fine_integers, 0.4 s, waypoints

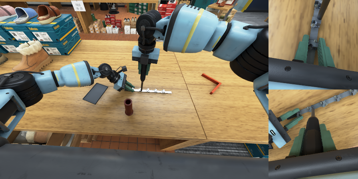R 564 -27 937, -2 1 -100, -17 -99 -1, 27. L 570 34 782, -2 -74 -68, -100 4 0, 19. Base. Camera 202 4 1259, 60 3 -80, 5 -100 0
56429,-2670,93653,-31216,2670,362,2733,57029,3445,78204,16949,-17585,7491,1934,0,0,0

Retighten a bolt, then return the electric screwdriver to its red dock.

56439,-2869,93053,-31284,2668,297,0,56990,3447,78269,16926,-17579,7486,41,-3,-115,0
